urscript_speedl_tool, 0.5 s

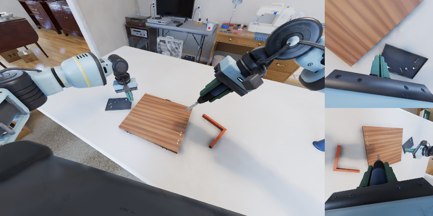R 159 262 276, -48 87 13, -84 -50 21, 32. L -182 447 445, 6 100 -1, -98 5 -18, 2. Base. Head 14 50. Camera 1253, 0 77 64, 100 0 0

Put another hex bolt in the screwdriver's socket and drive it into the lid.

speedl(in_tool([0.000, 0.000, 0.000, 0.00, 0.00, 0.00]), a=5) # right
rq_move(255) # right
speedl(in_tool([0.145, -0.171, -0.025, 0.51, 0.41, -0.86]), a=5) # left
rq_move(255) # left
set_base([0.000, 0.000, 0.000])
set_head([0.00, 0.00])
